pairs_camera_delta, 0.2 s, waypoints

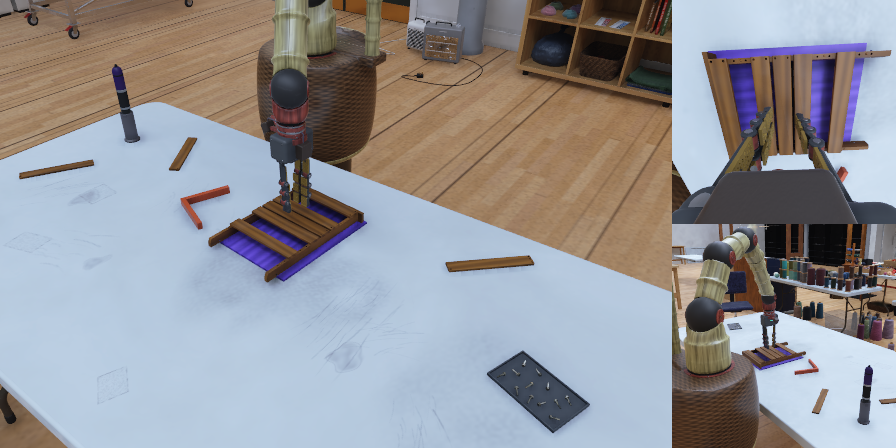R -99 -57 1368, -1 82 57, -66 43 -62, 35. Base. Camera 828, 0 -82 -58

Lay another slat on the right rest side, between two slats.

position x=-2 y=-3 z=+1 grip=+9 | base forward=+0 left=+0 turn_left=+0.0
